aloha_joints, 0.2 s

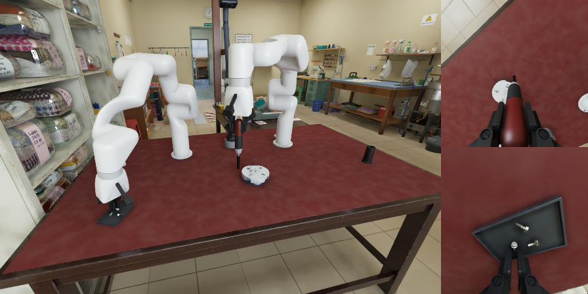R joints -18 27 -10 115 -14 44 -58, 488 -597 35, -19 -18 -96, 67 -74 0, 9. L joints 37 25 13 74 -5 82 13, 467 -104 288, -1 1 -100, -60 -80 0, 30. Camera 1170 -324 527, -89 19 -41, 21 98 -2
[0.654, 0.444, 0.226, 1.288, -0.095, 1.431, 0.225, 0.34, -0.311, 0.475, -0.173, 2.009, -0.246, 0.773, -1.020, 0.10]

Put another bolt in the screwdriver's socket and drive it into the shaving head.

[0.654, 0.444, 0.226, 1.285, -0.095, 1.434, 0.225, 0.00, -0.311, 0.481, -0.173, 2.011, -0.246, 0.764, -1.018, 0.11]
